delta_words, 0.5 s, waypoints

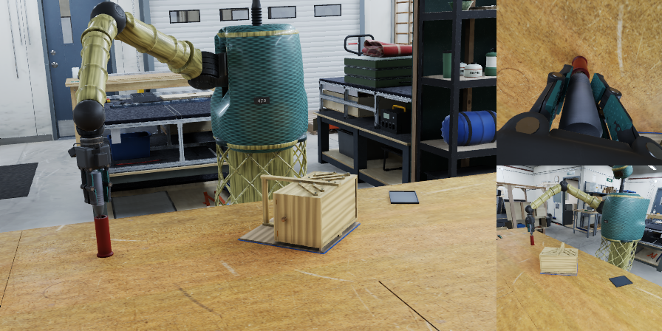R -448 449 1648, 0 100 0, 70 0 71, 31. Base. Camera 626, -1 22 97, 100 5 0

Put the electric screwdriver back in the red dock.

R down 5 away 1 tipaway 0 close 8 B500500500
